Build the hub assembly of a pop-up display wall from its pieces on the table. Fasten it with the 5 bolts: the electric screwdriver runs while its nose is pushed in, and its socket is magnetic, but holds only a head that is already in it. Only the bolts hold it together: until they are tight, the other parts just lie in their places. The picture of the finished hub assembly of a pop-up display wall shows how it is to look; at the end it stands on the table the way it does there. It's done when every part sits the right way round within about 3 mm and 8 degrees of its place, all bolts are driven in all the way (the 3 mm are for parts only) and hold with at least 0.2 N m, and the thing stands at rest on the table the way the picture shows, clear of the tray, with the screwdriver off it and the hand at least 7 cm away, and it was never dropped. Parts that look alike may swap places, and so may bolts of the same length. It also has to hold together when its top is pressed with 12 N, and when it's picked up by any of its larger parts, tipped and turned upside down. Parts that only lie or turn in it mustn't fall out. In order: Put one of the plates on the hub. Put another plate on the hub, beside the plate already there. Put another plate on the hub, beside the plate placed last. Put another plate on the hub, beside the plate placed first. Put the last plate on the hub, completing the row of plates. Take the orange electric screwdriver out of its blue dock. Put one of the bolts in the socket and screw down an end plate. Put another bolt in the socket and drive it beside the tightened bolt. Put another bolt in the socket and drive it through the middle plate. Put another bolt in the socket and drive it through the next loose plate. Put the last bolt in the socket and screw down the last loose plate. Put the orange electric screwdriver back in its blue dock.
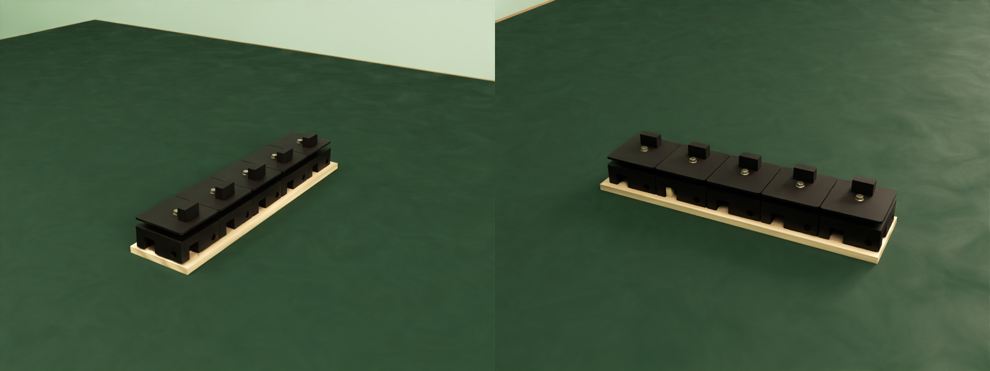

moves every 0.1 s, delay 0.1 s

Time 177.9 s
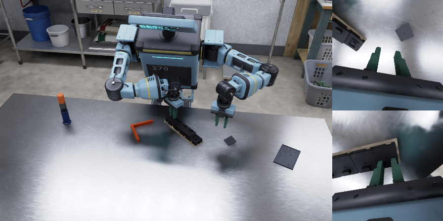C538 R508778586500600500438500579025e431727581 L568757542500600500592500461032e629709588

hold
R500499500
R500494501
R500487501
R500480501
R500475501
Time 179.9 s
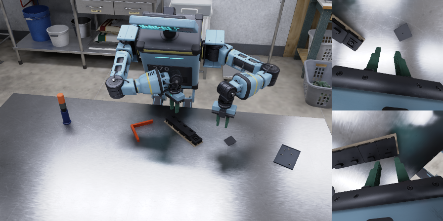C538 R511766586500600500438500579032e434722579 L570757541500600500592500461032e631709588

B500529499
B500532500
B500533500
B500533499
B500532499
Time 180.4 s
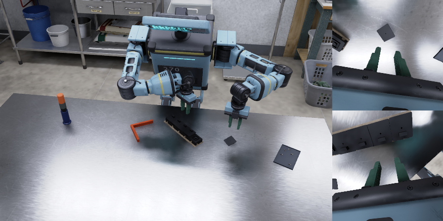C538 R527766584500600500438500579032e450722577 L586757539500600500592500461032e647709585

B499529500
B499524500
B500518500
B500511500
hold
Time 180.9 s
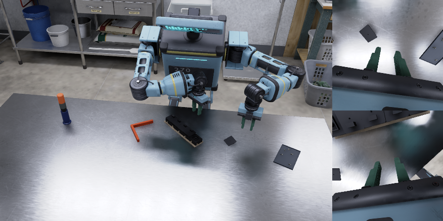C538 R542766582500600500438500579032e465722575 L601757537500600500592500461032e661709583

hold
hold
hold
hold
hold
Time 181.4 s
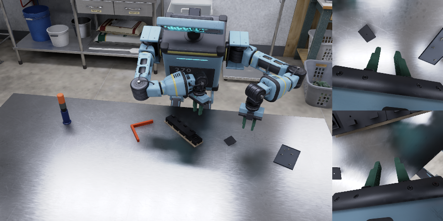C538 R542766582500600500438500579032e465722575 L601757537500600500592500461032e662709583

hold
hold
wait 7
L498501501500502500536
L495503502500505500500
L490506503500511500500
